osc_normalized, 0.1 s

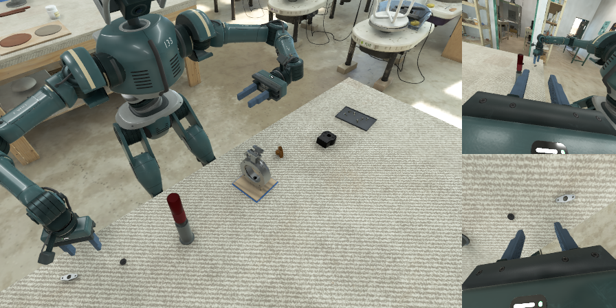R 414 -459 96, -1 0 -100, -47 -88 1, 60. L 430 132 317, -1 -100 -9, -100 1 0, 40. Base. Camera 972 -334 836, -56 40 -73, 63 78 -5

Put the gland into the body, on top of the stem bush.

[0.000, 0.000, 0.000, 0.000, 0.000, 0.000, -0.10, 0.000, 0.000, 0.000, 0.000, 0.000, 0.000, 0.27, 0.000, -0.091, 0.000]
